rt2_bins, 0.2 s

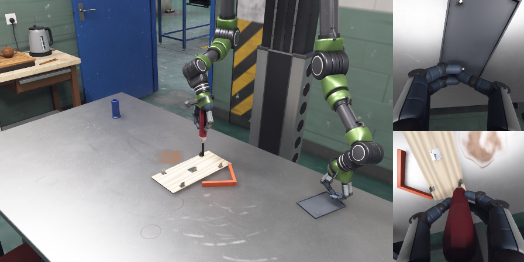R 370 -72 153, 0 1 -100, -25 -97 -1, 19, tips 0 -18 144, 12 19 145, -12 17 145. L 277 468 25, -3 -2 -100, -18 -98 2, 0, tips 0 4 127, 12 -3 130, -12 -3 130. Base. Camera 1408 800 836, -67 -59 -46, -67 75 2

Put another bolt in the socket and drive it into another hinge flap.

0 130 128 131 127 131 128 247 128 128 128 128 128 128 128 128 128 132 120 129 126 124 128 255 128 128 128 128 128 128 128 128 128 128 128 128
